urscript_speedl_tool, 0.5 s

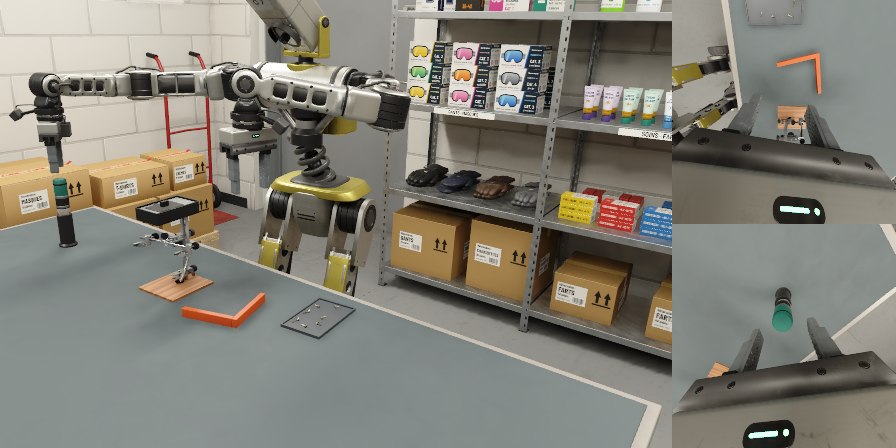R -735 370 1498, 0 100 0, -27 0 96, 62. L -173 321 1160, 0 100 0, -72 0 -70, 62. Base. Camera 595, 1 33 94, 100 -2 0

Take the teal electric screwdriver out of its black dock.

speedl(in_tool([-0.002, -0.005, 0.053, 0.00, 0.00, 0.00]), a=5) # right
rq_move(111) # right
speedl(in_tool([0.000, 0.000, 0.000, 0.00, 0.00, 0.00]), a=5) # left
rq_move(112) # left
set_base([0.000, 0.000, 0.000])
